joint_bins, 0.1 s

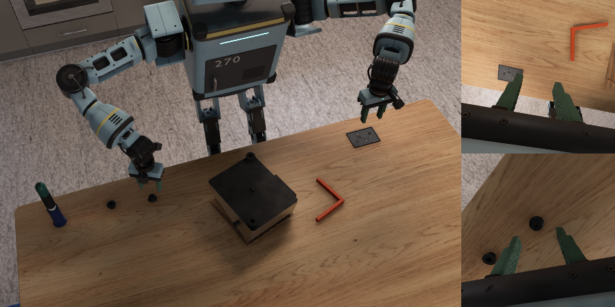R joints 94 80 -107 116 74 -65 70, 345 -423 840, 0 0 -100, 50 86 0, 56. L joints 139 55 -122 103 -74 81 42, 471 330 1067, 0 0 -100, 0 -100 0, 48. Torso joints 475. Base. Camera 1402 -428 2300, -59 17 -79, 31 95 -2

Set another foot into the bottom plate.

127 128 128 127 128 129 127 130 128 128 128 128 128 128 128 112 128 128 128 128
